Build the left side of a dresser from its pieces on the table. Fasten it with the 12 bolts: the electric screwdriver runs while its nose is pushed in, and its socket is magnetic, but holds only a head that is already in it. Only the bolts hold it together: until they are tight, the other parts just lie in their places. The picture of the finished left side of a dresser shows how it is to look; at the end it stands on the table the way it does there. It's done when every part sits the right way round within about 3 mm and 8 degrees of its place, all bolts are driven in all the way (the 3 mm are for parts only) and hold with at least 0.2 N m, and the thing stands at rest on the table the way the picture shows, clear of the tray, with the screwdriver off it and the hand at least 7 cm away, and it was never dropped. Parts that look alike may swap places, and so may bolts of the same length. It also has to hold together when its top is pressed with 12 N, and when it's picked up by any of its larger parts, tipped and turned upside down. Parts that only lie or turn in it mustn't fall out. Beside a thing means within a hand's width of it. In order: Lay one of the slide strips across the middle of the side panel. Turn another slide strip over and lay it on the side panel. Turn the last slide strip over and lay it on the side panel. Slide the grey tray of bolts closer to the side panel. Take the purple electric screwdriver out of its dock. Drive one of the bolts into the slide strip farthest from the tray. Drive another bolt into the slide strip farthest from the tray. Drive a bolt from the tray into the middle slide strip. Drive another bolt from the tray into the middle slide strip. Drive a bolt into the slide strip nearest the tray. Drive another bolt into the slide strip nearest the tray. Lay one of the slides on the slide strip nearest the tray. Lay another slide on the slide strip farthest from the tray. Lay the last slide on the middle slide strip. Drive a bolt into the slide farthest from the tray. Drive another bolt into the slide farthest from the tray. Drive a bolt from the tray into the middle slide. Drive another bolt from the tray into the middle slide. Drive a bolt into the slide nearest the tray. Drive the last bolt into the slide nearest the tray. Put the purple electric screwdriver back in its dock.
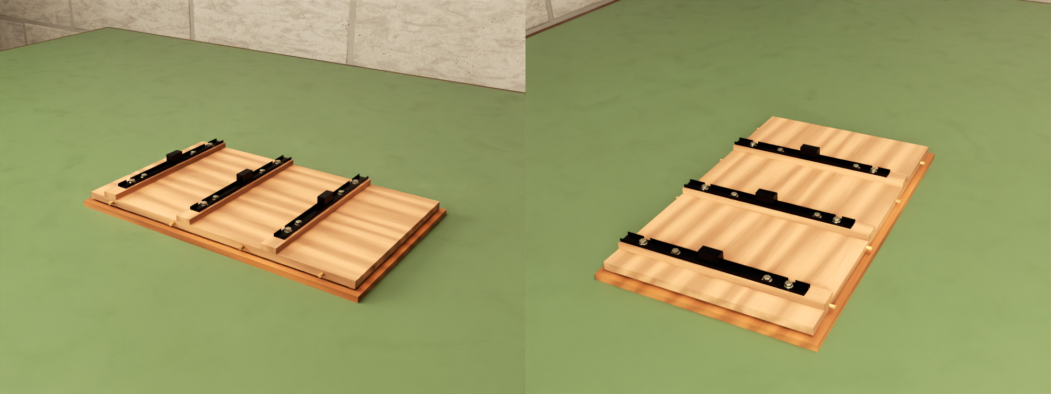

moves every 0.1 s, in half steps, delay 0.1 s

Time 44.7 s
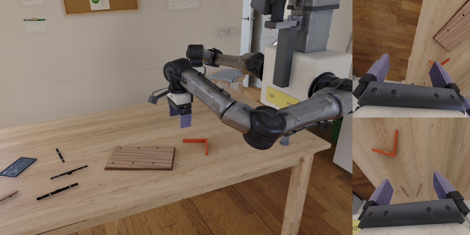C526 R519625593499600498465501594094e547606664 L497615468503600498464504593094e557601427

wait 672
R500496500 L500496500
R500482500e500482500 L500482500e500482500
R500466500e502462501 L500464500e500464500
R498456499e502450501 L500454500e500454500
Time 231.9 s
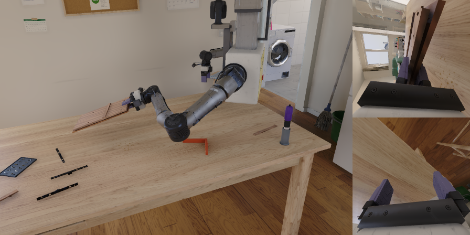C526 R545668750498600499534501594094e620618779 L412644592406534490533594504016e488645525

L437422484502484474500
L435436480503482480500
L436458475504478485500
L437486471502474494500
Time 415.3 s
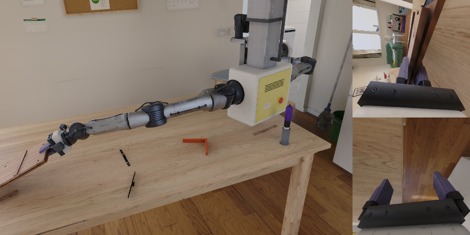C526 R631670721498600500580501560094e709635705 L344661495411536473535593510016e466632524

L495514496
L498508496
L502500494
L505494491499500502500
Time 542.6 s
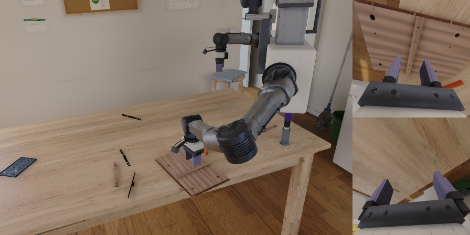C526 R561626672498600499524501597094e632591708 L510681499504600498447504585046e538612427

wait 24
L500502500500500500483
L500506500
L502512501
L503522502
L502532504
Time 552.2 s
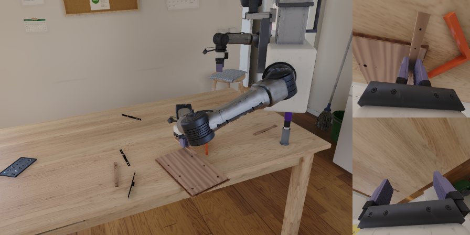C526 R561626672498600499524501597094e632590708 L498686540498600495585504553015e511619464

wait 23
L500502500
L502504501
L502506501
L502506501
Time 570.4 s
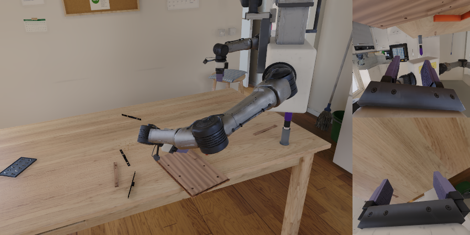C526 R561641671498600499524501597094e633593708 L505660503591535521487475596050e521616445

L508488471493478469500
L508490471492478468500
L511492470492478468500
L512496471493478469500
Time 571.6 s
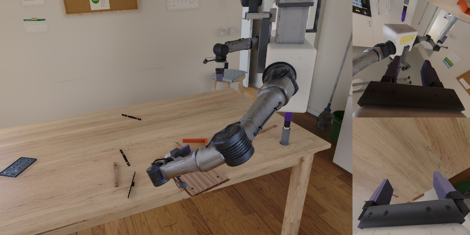C526 R561641672498600499524501597094e633593708 L512654486574481565438518576050e538616429

L515500474493478469500
L514504475493476469500
L514506478493476469500
L516506479493478469500
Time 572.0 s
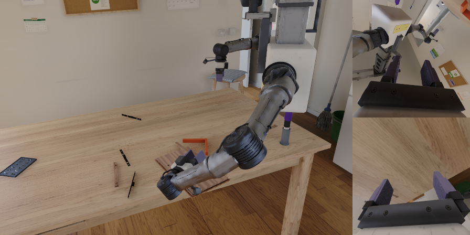C526 R561641671498600499524501597094e633593708 L514654481556470577432537563050e545615423

L517506478493478469500
L517508475492478468500
L518508474492478468500
L518508476493478469500
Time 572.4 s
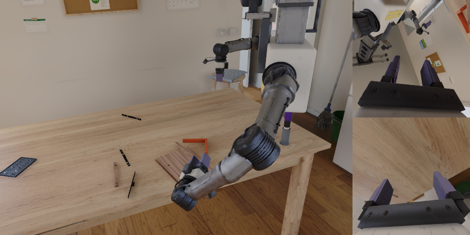C526 R561641671498600499524501597094e633593708 L517655476534464587434556550050e553612418

L518508476493478469500
L517508475493478469500
L518510474493478469500
L520514475493478469500
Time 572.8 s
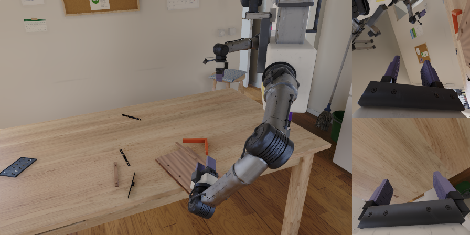C526 R561641671498600499524501597094e633593708 L520657471511463592441572536050e560608415

L522518479492476468500
L523518480492476468500
L523520480493478469500
L522522482493478469500
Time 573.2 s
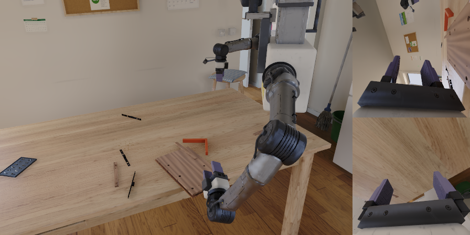C526 R561641671498600499524501597094e633593708 L524661467486468594455586523050e566603412

L523522480493478469500
L524522478493478469500
L528522481493478469500
L527520485493478469500
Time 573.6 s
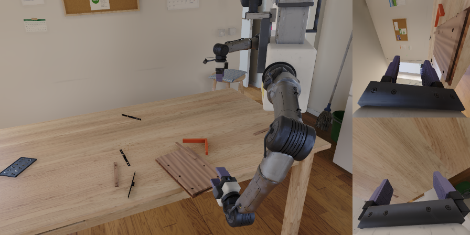C526 R561641671498600499524501597094e633593708 L529666462465479591473596512050e571599410

L525520484492478471500
L522522484492480471500
L513528490494484475500
L503536500496488482500
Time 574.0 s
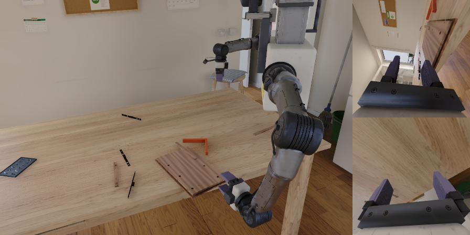C526 R561641671498600499524501597094e633593708 L533672459448492585493600504050e574596409

L493542515497492490500
L488544526498496496500
L484546531
L484548531
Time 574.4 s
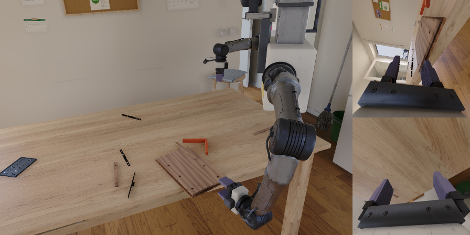C526 R561641671498600499524501597094e633593708 L530681464445496583497600503050e569603411

L485546529
L488542526e469540517
L490534520
L489522514
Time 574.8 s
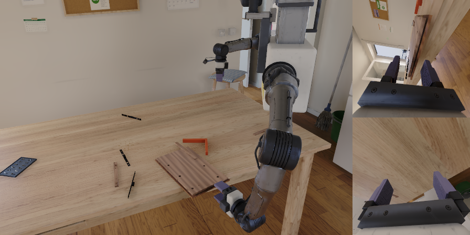C526 R561641672498600499524501597094e633593708 L527690469445495584497600503050e563612414

L494512505
hold
hold
hold
hold
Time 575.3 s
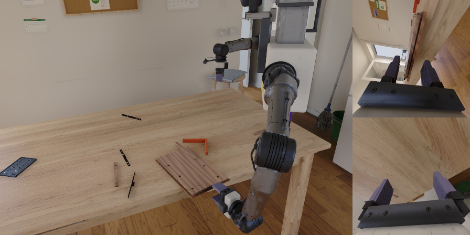C526 R561641671498600499524501597094e633593708 L527691470445496583497600503050e562614415

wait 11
L498500503
L492500507
L487500513
L482498519
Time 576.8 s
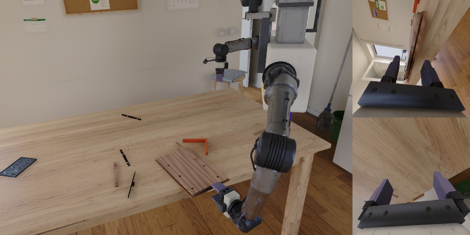C526 R561641671498600499524501597094e633593708 L525691471445496583497600503050e562614415

L480498525
L479500530
L479500530
L479498530
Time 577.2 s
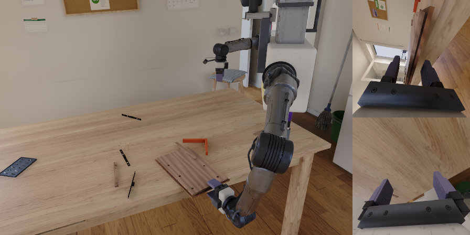C526 R561641672498600499524501597094e633593708 L521691477445496583497600503050e560615416

L483498525
L489500517
L494504511500500497500
L496502505
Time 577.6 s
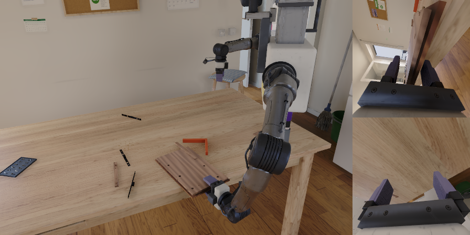C526 R561641671498600499524501597094e633593708 L518691481445496583498600503050e559616417

L498500503500500500500
hold
L500502500500500500460
L501502498500500500460
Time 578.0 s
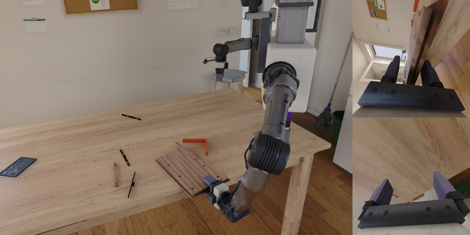C526 R561641671498600499524501597094e633593708 L518691482445496583498600503050e559617417

L500500500500500500460
hold
L500500500500500500460
hold
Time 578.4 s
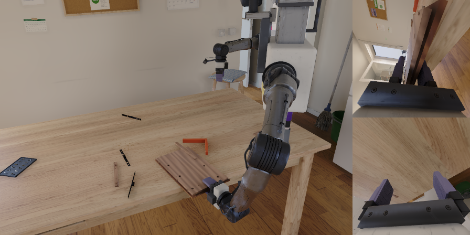C526 R561641672498600499524501597094e633593708 L518692482445496583498600503023e559617417

hold
hold
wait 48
L498498499
R500494500 L498492499
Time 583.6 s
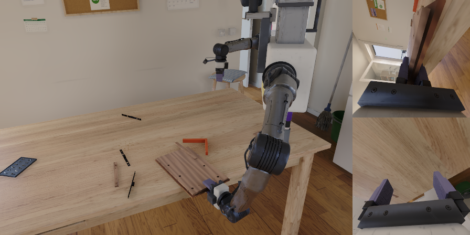C526 R561641672498600499524501597094e633593708 L518692482445496583498600503016e559617417

R500480500e500484500 L500478500e497480500
R498464499e500466500 L500462500e493464502
R498452499e497450500 L498446499505500504500e495454504
R500446500e500444500 L497440500e498450503
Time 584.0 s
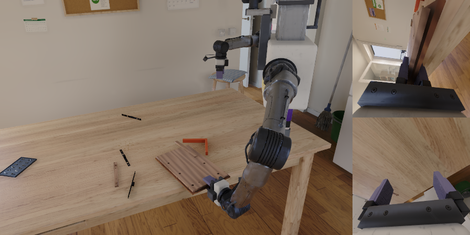C526 R561634671499600499524501597094e633586708 L518685482445498584498600501016e559609417

R500442500e500440500 L500440500508500503500e498446503
R500446500e500444500 L500444500e496450505
R500458500e500452500 L499454502e498458506
R500472500e500466500 L499468502
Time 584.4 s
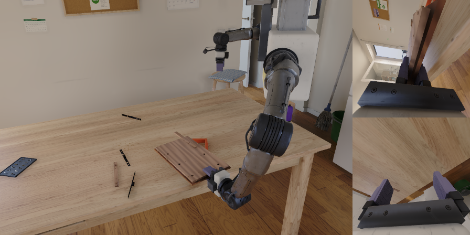C526 R561623671498600499524501597094e633575708 L518673482445497583498600503016e558598417

L500484500
R500496500
hold
hold
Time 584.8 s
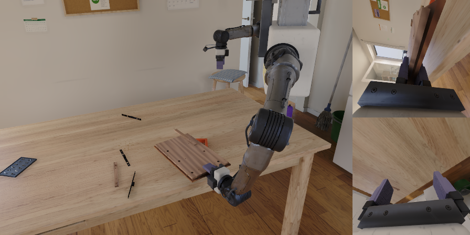C526 R561621671498600499524501597094e633574708 L518672482445497584498600503016e558597417

L497496500505500504500
hold
L500498500
hold
hold
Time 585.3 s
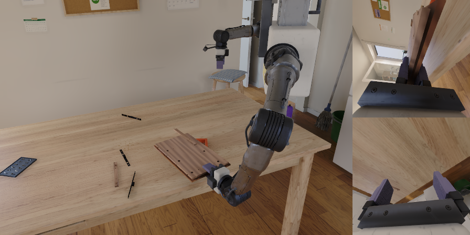C526 R561621671498600499524501597094e633573708 L518672482445496584498600503016e558597417

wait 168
L500490500
L500482500
L500468500
L500456500
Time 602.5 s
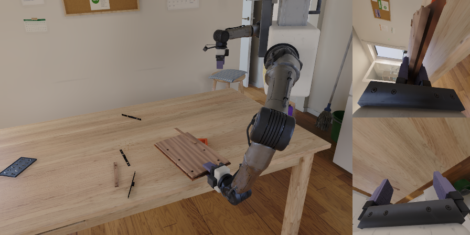C526 R561621671498600499524501597094e633573708 L518669482445496584498600503016e560594416

L500448500
L502446501
L500456500
L498470499
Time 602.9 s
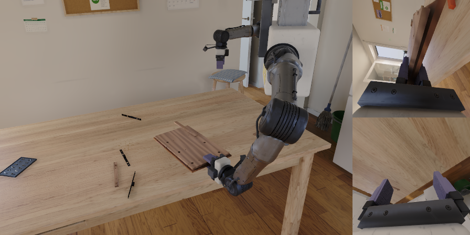C526 R561621671498600499524501597094e633573708 L518659482445496584498600503016e565587412

L497484500
hold
hold
L500496500
hold
